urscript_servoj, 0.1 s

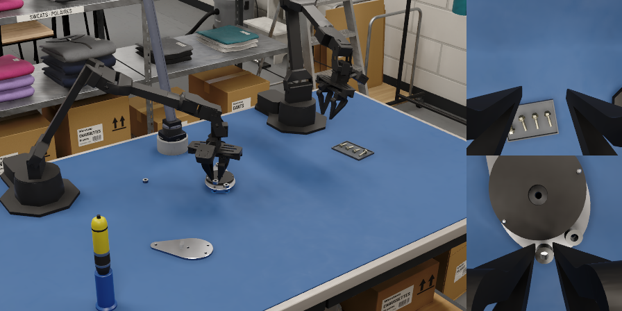R joints 60 33 77 0 70 -69, 308 -40 42, 1 0 -100, 78 63 1, 15. L joints 11 -17 124 11 72 -88, 307 382 143, -2 -18 -98, -99 11 0, 40. Camera 1790 -1032 1016, -73 52 -45, 58 82 1
servoj([1.0493, 0.5739, 1.3420, -0.0063, 1.2194, -1.1967]) # right
rq_move(195) # right
servoj([0.1996, -0.2984, 2.1708, 0.1926, 1.2556, -1.5395]) # left
rq_move(99) # left

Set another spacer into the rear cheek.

servoj([1.0494, 0.5742, 1.3417, -0.0063, 1.2158, -1.1968]) # right
rq_move(212) # right
